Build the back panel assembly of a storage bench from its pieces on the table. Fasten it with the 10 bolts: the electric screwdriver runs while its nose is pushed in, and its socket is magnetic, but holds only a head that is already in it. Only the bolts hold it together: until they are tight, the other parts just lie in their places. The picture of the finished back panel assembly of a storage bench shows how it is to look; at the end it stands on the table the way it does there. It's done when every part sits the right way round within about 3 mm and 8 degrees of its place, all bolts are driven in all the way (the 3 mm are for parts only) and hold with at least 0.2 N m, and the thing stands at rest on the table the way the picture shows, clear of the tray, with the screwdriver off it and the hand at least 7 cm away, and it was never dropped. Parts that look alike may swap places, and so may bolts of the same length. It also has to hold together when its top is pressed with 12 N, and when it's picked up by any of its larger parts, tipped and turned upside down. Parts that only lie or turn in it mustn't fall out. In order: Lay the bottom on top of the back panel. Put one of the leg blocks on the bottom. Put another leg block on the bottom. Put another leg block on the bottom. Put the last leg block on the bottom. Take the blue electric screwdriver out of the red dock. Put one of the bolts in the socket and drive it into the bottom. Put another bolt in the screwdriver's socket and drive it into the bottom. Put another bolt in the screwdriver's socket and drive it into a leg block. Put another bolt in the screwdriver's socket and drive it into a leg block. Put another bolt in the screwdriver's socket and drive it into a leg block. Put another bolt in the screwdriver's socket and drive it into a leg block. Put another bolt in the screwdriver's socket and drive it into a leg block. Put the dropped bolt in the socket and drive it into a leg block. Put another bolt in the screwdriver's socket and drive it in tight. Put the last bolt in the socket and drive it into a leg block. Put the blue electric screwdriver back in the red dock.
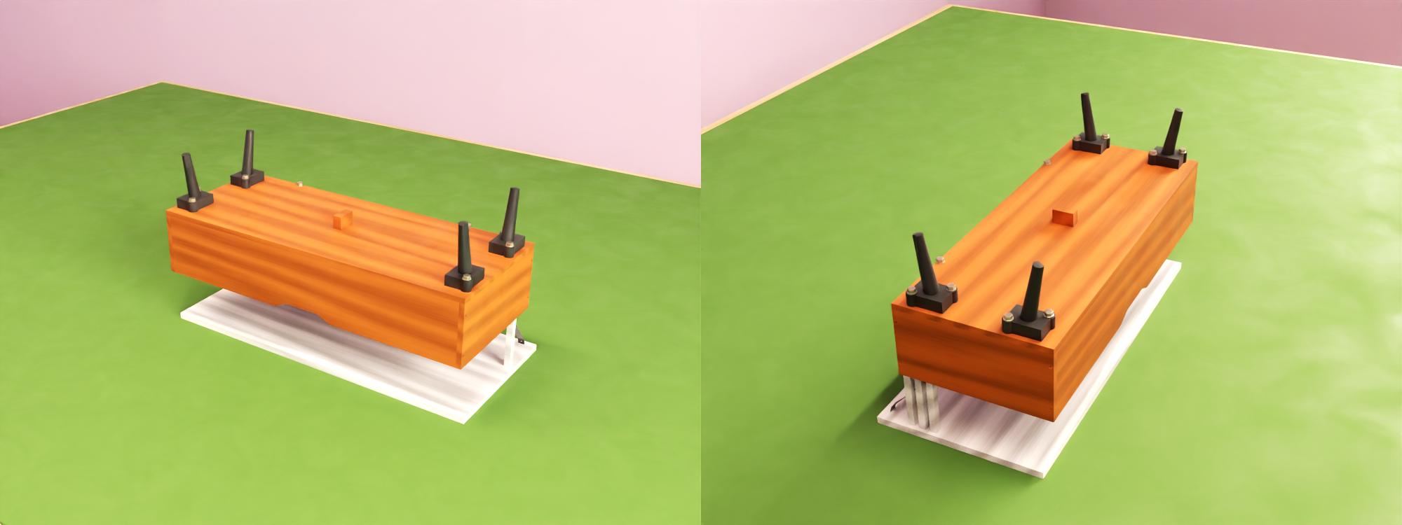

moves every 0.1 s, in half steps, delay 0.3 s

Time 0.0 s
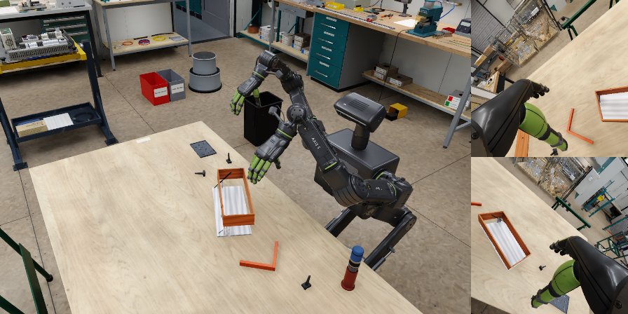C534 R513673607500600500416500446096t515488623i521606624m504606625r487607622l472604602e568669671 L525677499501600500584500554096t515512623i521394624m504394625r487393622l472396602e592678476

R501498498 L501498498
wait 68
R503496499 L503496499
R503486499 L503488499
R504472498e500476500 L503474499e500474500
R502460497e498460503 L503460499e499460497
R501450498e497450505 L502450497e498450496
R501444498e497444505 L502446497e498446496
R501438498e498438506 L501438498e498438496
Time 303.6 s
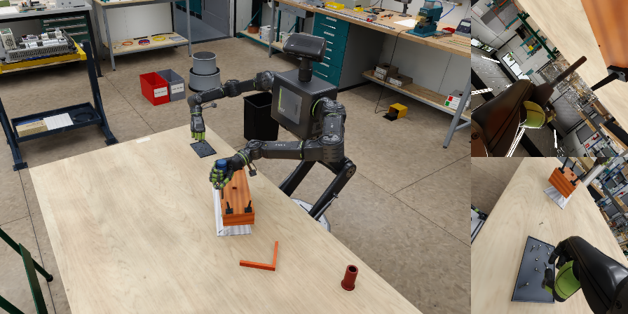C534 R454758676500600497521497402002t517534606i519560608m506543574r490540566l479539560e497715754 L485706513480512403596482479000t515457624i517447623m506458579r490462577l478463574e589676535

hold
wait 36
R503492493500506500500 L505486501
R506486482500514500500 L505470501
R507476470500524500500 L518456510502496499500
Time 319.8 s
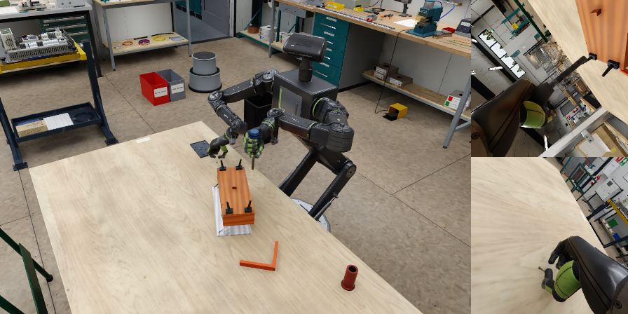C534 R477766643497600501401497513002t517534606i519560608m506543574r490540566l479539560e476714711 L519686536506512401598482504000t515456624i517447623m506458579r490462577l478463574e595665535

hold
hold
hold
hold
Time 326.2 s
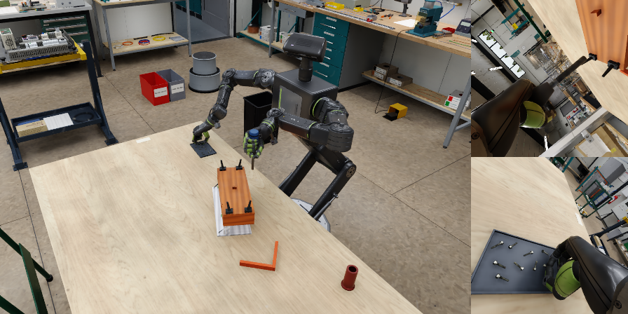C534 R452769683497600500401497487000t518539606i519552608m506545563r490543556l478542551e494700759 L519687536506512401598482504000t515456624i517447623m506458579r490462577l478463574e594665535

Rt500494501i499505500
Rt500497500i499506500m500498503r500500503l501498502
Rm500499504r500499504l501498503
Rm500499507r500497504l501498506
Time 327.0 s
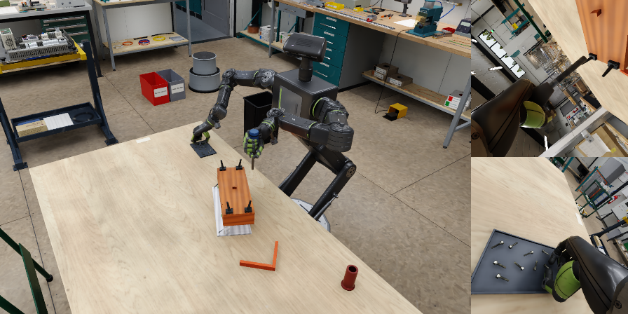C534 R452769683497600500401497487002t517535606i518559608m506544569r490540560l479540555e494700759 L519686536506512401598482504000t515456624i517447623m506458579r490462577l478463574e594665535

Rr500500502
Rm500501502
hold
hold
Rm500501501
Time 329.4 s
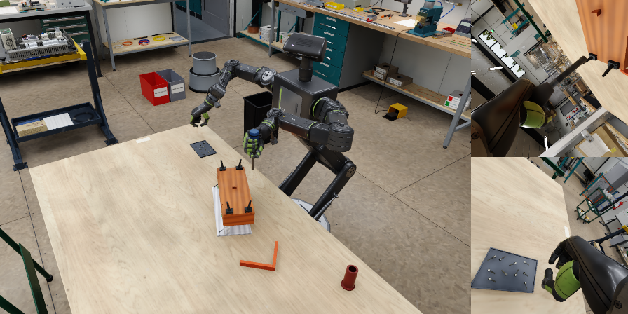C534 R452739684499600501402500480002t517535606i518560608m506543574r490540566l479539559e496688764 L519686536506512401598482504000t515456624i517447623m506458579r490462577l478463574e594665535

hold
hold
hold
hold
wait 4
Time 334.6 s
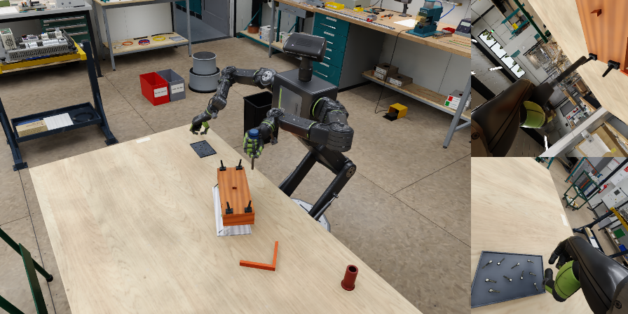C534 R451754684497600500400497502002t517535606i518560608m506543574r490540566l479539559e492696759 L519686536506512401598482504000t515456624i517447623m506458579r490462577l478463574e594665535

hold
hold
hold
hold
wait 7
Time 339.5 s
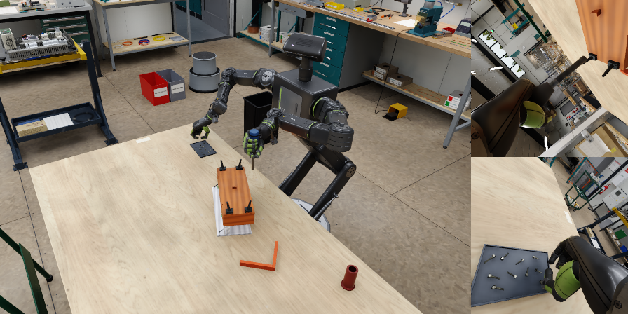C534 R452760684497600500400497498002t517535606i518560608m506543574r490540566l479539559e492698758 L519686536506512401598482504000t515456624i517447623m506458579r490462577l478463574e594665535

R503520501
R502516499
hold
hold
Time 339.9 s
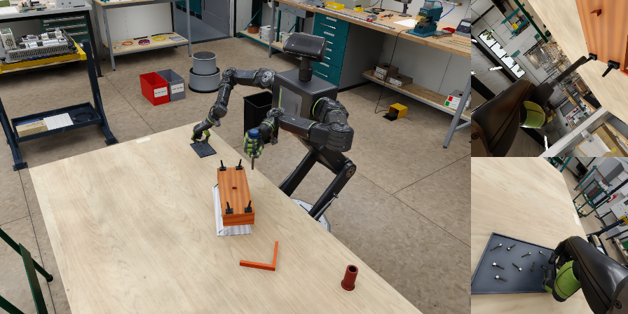C534 R452767684497600501401497488002t517535606i518560608m506543574r490540566l479539559e494699759 L519686536506512401598482504000t515456624i517447623m506458579r490462577l478463574e594665535

R501496502
hold
hold
hold
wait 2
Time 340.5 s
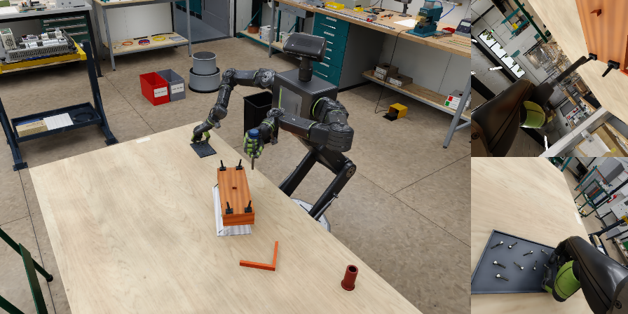C534 R452768684497600500401497488002t517535606i518560608m506543574r490540566l479539559e494699759 L519686536506512401598482504000t515456624i517447623m506458579r490462577l478463574e594665535

hold
R503500501
hold
R502502499
hold
R501500502
R501500502
R503502501
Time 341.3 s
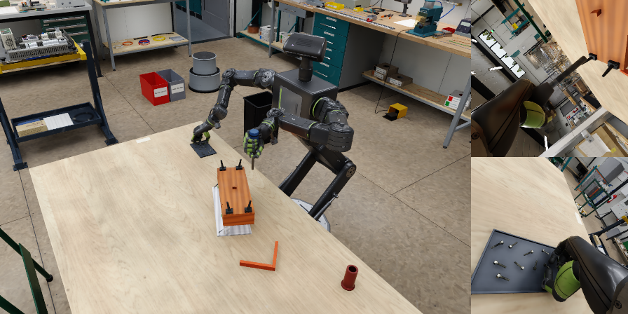C534 R452769683497600500401497488002t517535606i518560608m506543574r490540566l479539559e494700759 L519686536506512401598482504000t515456624i517447623m506458579r490462577l478463574e594665535

hold
R501500502
R501502502
Rt500503500i500497500
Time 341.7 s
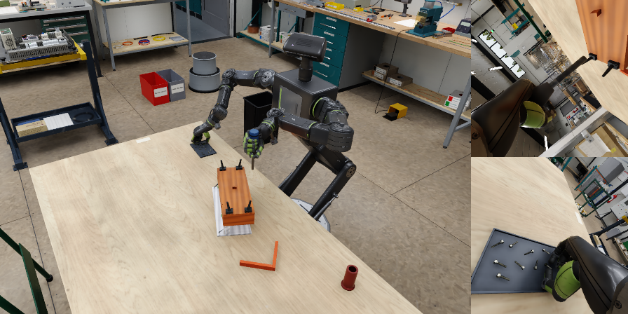C534 R452769683497600500401497488002t517535606i518560608m506543574r490540566l479539559e494700759 L519686536506512401598482504000t515456624i517447623m506458579r490462577l478463574e594665535

Rt500504501i500496501
R503500501i500496501
Ri500496500
R503502501t500501500i501495500
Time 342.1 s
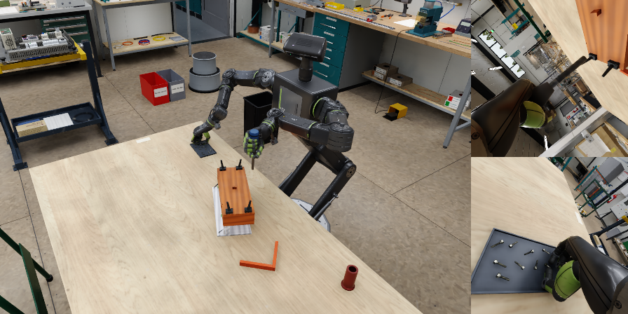C534 R452769684496600500401496488000t518536606i518558607m506543574r490540566l479539559e494700759 L519686536506512401598482504000t515456624i517447623m506458579r490462577l478463574e594665535

R503502501500498500500t500503500
R503500501t500503500
Rt500500499i500499499
Rt500502498i500497498m500500498r500500498l500500499
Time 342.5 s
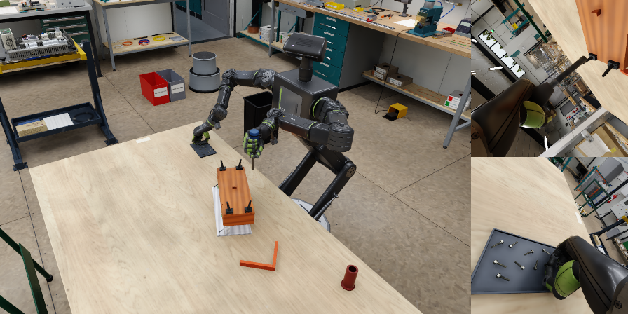C534 R452769683496600500401496488000t517539606i519553608m506543574r490540566l479539559e494700759 L519686536506512401598482504000t515456624i517447623m506458579r490462577l478463574e594665535

Rt501503497i501496497m500500497r500500497l501500497
Rt501504498m500500497
Rm500500497r500500497e518534506
Rm500500497r500500497l500500498
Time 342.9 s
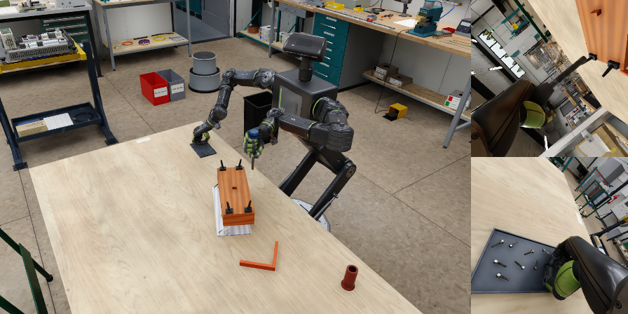C534 R452769683496600500401496488000t517539606i519553607m506544573r490540565l479539559e494700759 L519687536506512401598482504000t515456624i517447623m506458579r490462577l478463574e594665535

Ri500496498m500500497l500500498
Rm500500497r500500497l500500498
Rt500503499i500497499m500500497r500500497l500501498
Rm500500497r500501498
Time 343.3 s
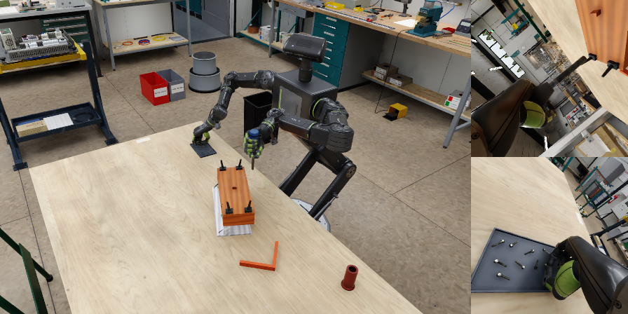C534 R452769684497600500401497488000t518539606i520552607m507544569r490540561l479539556e496704760 L519686536506512401598482504000t515456624i517447623m506458579r490462577l478463574e594665535

Rm500501498
Rr499502499l500501499
hold
hold
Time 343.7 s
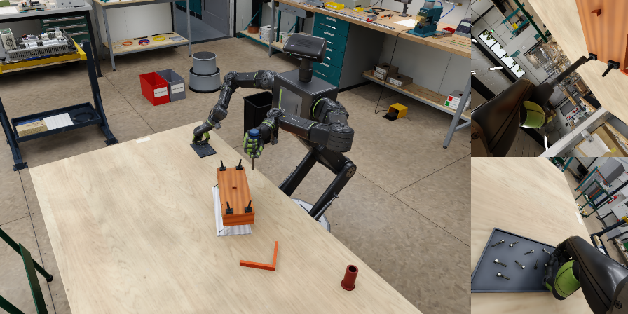C534 R452769683496600500401497488000t518539606i519552607m507544565r491541559l479540553e496704760 L519686536506512401598482504000t515456624i517447623m506458579r490462577l478463574e594665535

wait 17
R500498500 L501496502
R502484499 L497500514502504503500
R505466497 L489502528503506505500
R509450480500490500500i501496498 L480506545504510507500
R515446458500480500500t500504498m500500499r500501499 L474508558506514510500
R521452443500472500500l500501499 L472512569507516512500
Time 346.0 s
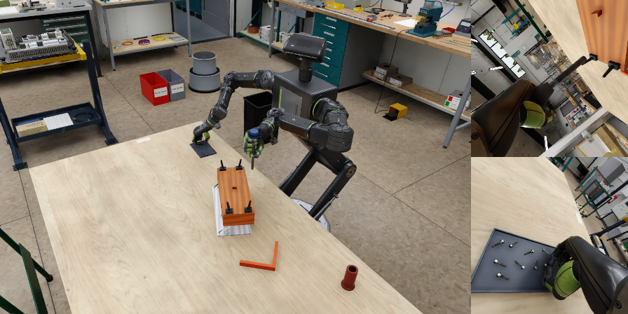C534 R452768683497600500401497488000t518540606i519552608m507545565r490542558l478541552e496704760 L518687537505512401598483503000t515456624i517447623m506458579r490462577l478463574e594665535

R524462436497468499500m500500498r500501498 L469514573507518512500e444504515
R524472439488470496500i500495497 L469516575507518512500
R521480445475474490500l500500499 L469516575508518514500
R520488455466478483500 L467516574507518512500
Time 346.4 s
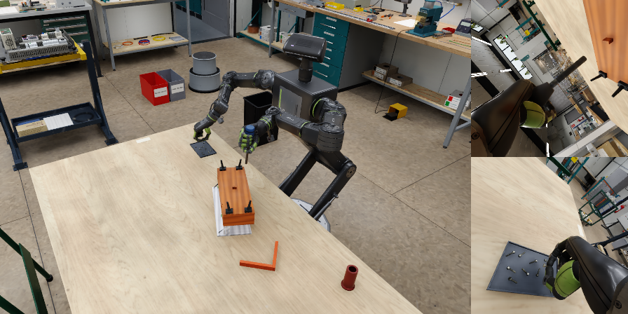C534 R455758675497600500403497474000t518540606i520552608m507545564r490542557l478541552e493704758 L512689550495515401599490493000t515456624i517447623m506458579r490462577l478463574e585667537

R516488465461482479500 L466514572507516512500e444510527
R516490469458484477500 L465516570509516511500
R515492470459486476500 L466514567507518512500
R513492471458486474500 L465514570507518512500
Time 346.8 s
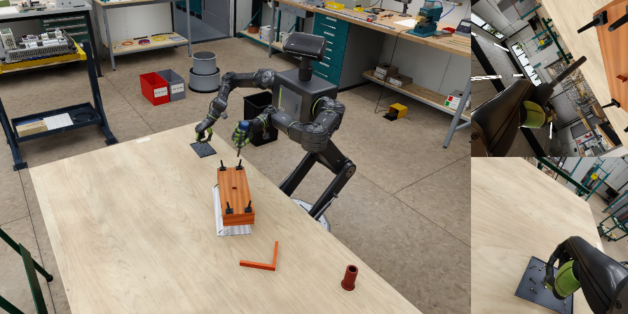C534 R460754662506599484410498456000t517540606i519552608m507545563r490543556l478542551e493703757 L504693566479519404598500479000t515456624i517447623m506458579r490462577l478463574e572669541

R512494474459488471500 L465516570509518511500e451518535
R512494477462490472500e501504502 L464518568507516512500
R510494478463490473500e505532497 L467520565506516510500e459520537
R513496476463490471500e514562492 L468524564508516509500
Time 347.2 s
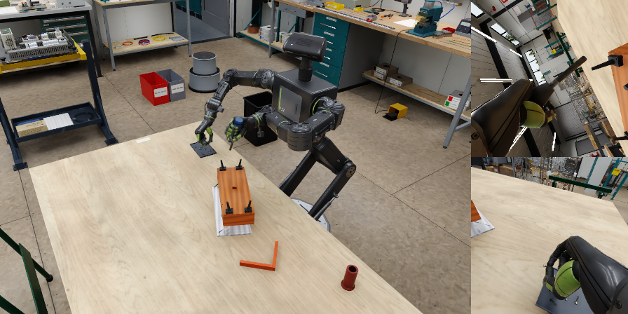C534 R464752653530584454417499444000t517540606i519552608m507545563r490543556l478542551e495699760 L494698584464521409593511466000t515456624i517447623m506458579r490462577l478463574e557674550

R513488476461492470500 L468516566507516512500
R517492473462490469500e528586476 L468526566506516510500
R515488475463490471500 L466524563506516510500
R516484476467492473500 L469526554507514508500e472522535
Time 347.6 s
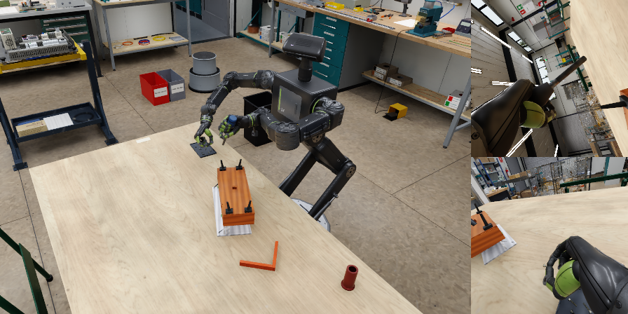C534 R466750648547563439421500439000t517540606i519552608m507545563r490543556l478542551e496706759 L486702597453522414588519457000t515456624i517447623m506458579r490462577l478463574e550678556

R517482478474494476500e516550472 L475526543506510506500
R516478483484496486500 L484522531502506503500
R511472487494498494500t501503499 L491518520502504503500
R509486492 L498518508
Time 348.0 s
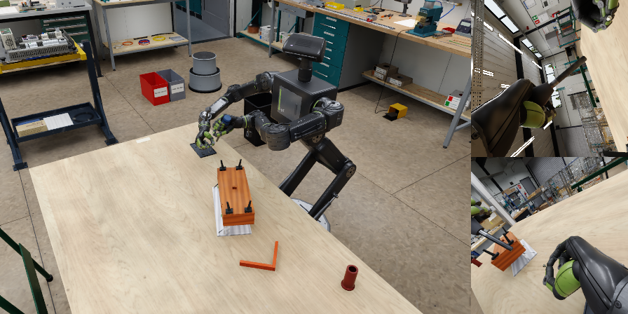C534 R470747641564529429426500433000t517540606i519552608m507545563r490543556l478542551e502726752 L476710613442521422581528448000t515456624i517447623m506458579r490462577l478463574e541685567

R505490497 L501502502502502499500
hold
hold
hold
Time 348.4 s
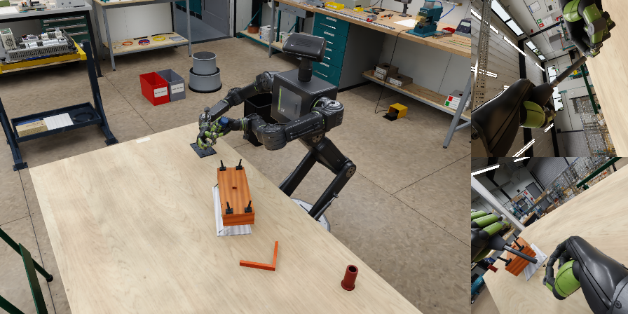C534 R472742639566522429427501432000t518540606i519552608m507545563r490543556l478542551e502725751 L474714617440521423579530446000t515456624i517447623m506458579r490462577l478463574e540687569

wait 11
Ri501495496
hold
hold
hold
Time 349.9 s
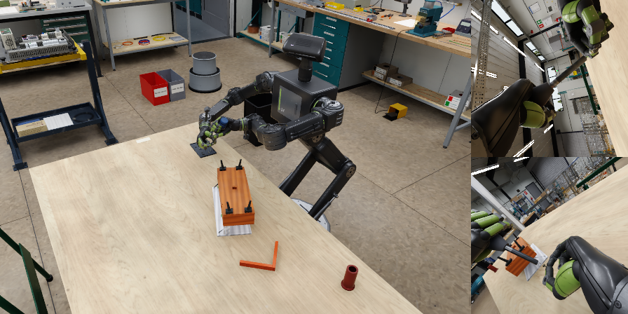C534 R472742639566522428427501432000t518540606i519552608m507545563r490543556l478542551e502725751 L474714616439521423579530446000t515457624i517447623m506458579r490462577l478463574e540687569

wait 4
R504496500
R505492497
R507490496
R508490498
R506490499
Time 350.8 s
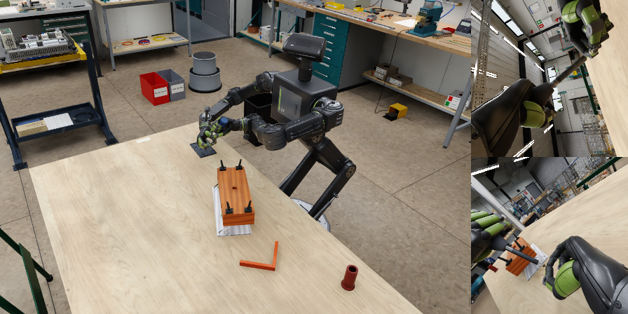C534 R473742639566522428427501432000t518540606i519552608m507545563r490543556l478542551e502725751 L474714616439521423579530446000t515457624i517447623m506458579r490462577l478463574e540687569

hold
hold
hold
hold
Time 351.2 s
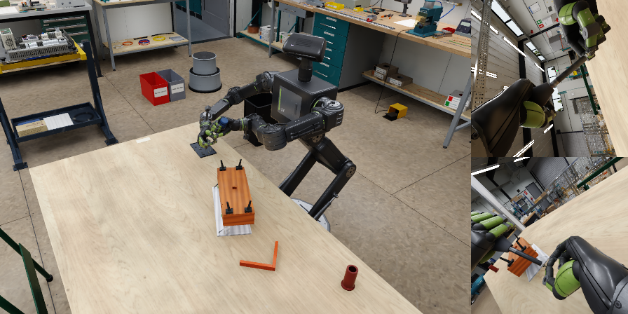C534 R473740639566522428427501432000t518540606i519552608m507545563r490543556l478542551e502725752 L474714616439521423579530446000t515456624i517447623m506458579r490462577l478463574e540687569

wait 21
Rt501506498i502492494m500500501r500500501l501500501
R503496498t501511494i503488490
R502496496t501512494i503487489
R502496496i503486489r500500499
R503496498m500501499l500500499
R506494499
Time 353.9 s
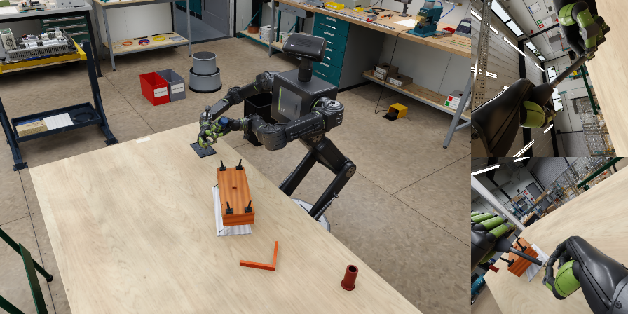C534 R473740638566522429427501432000t518540606i519552608m507545564r490543557l478542552e502725751 L474714616439521423579530446000t515456624i517447623m506458579r490462577l478463574e540687569

hold
R503496498
R503494498501500502500
R505492497505502501500
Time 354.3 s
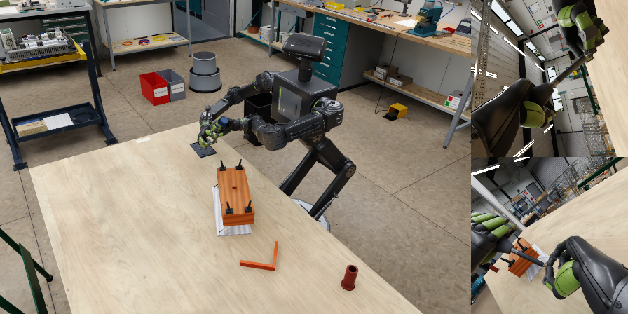C534 R474740638566522429427501432000t518540606i519552608m507545563r490543556l478542551e501724751 L474714616439521423579530446000t515457624i517447623m506458579r490462577l478463574e540687569

R505490497508502502500
R505488497509502504500t502512494
R507486496511502503500
R509484495511502503500
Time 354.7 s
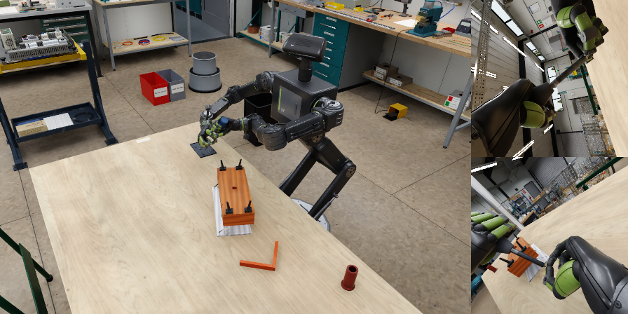C534 R474739638565525429426503433000t517540606i519552608m507546563r490543556l478542551e500722752 L474713616439521423579530446000t515457624i517447623m506458579r490462577l478463574e540686569

R507484496507502503500
R507486496i503485488
R507486496
R506486494
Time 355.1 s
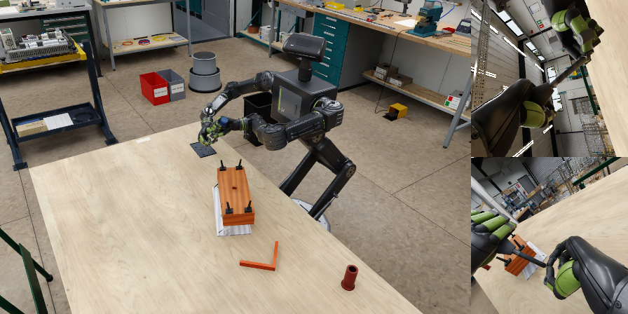C534 R474738638564532430425506434000t516540606i519552608m507546563r490543556l478542551e498717754 L474713616439522424579530446000t515457624i517447623m506458579r490462577l478463574e540686569

Rt503511495i503486488
R505490497
R505490497t502510495
Rt502508496i503488490m500499501l500500501
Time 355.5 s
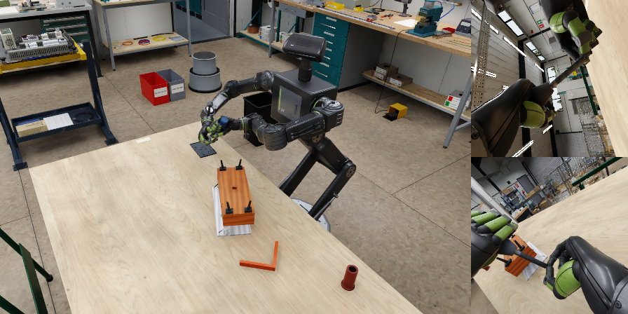C534 R474737637563532430424506435000t517540606i519552608m507545563r490543556l478542551e497715754 L474713616439522424579530446000t515457624i517447623m506458579r490462577l478463574e541686568

Rt502507497r500500501
Ri503489491m500499502l501499501
Rt502507497r500500501l501499501
Rt501505498i502491492r500500501l501499501
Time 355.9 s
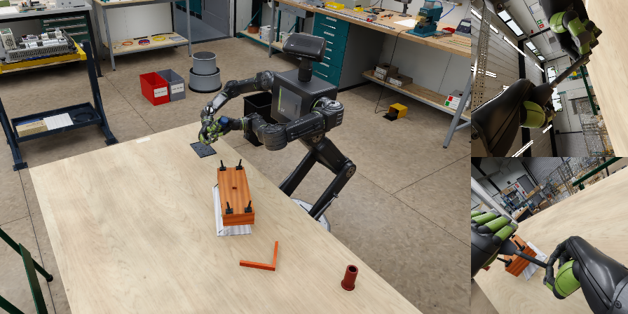C534 R474737637563532430424506435000t517540606i519552608m507545563r490543556l478542551e497715754 L474713616439522424579530446000t515457624i517447623m506458579r490462577l478463574e541686568

Rt502504499i502493494m500500502r500499502l500500502
Rt501502499i501495496m500500503r500499503l500499502
Rm500500503l500499502
Rt500505497i499498500m500500503r500500502l501499502
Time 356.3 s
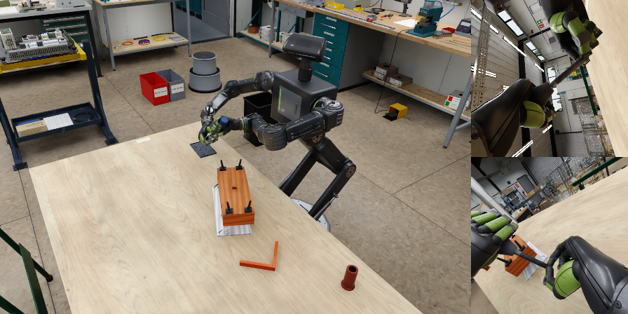C534 R474737637563532430424506435000t517540606i519552608m507544565r490542557l479541552e497715754 L474713616439522424579530446000t515457624i517447623m506458579r490462577l478463574e541686568

Ri501497499
Rt501506496i501496498m500500501
Rt501506497i501495498m500500499
Rt501507496i500495497r500500499l500501499
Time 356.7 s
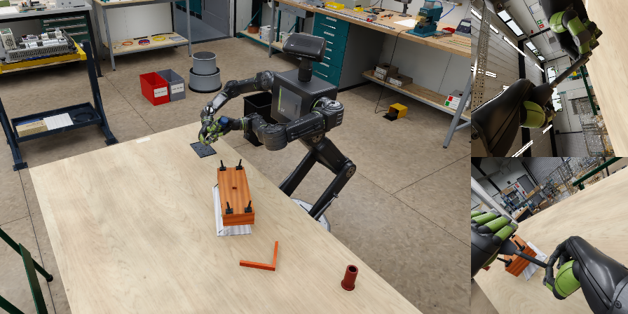C534 R474737637563532430425506435000t517540606i520551607m507544569r490542561l479540555e497715754 L474713616439522424579530446000t515457624i517447623m506458579r490462577l478463574e541686568

Ri500494497
Rt501508496i501494496m500500499
Rr500500499l500500499
Rt502509495i502493495m500500499
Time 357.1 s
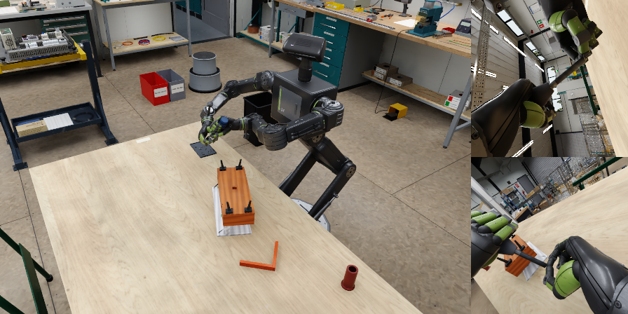C534 R474737637563532430425506435000t517541606i519550607m507544568r490542561l479540555e497715754 L474713616439522424579530446000t515457624i517447623m506458579r490462577l478463574e541686568

Ri502492495m500500499r500500499
Rt502510495i502491495m500500498
Rt502511494i502491494r500501499l500501499
Ri502490494r500501498
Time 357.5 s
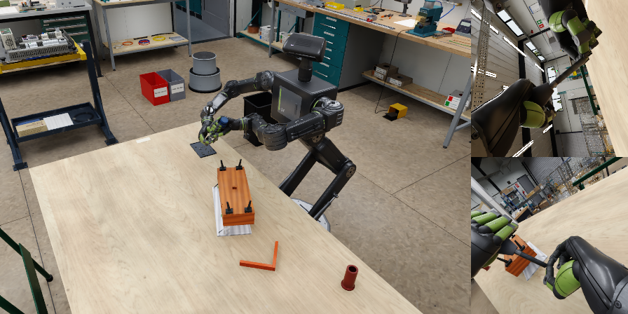C534 R474737637563532430425506435000t517541606i519550607m507544567r490542559l479540554e497715754 L474713616439522424579530446000t515457624i517447623m506458579r490462577l478463574e541686568

Rt502512493i502489493m500500499
Rt502513492l500500499
Ri502488492m500501499
Rt502514492m500501499r499500499l500500499
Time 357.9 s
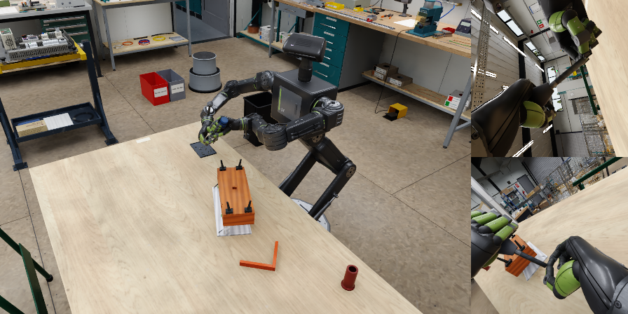C534 R474737637563532430425506435000t517541606i519550607m507544565r490542558l478541553e497715754 L474713616439522424579530446000t515457624i517447623m506458579r490462577l478463574e541686568

Rt502513492
Ri502488492m500500499
hold
Rt502512493i502490493
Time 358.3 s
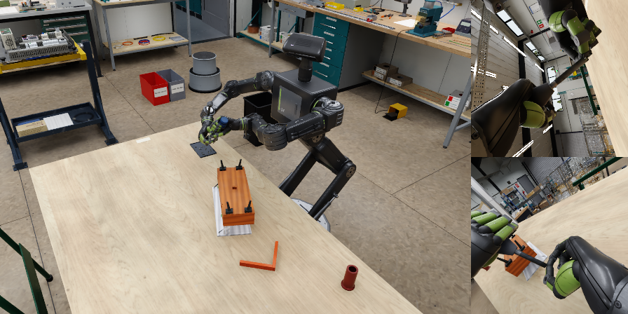C534 R474737637563532430425506435000t517541606i520550607m507545564r490542557l478541552e497715754 L474713616439522424579530446000t515457624i517447623m506458579r490462577l478463574e541686568

hold
Rt502513492
Ri502489492
hold
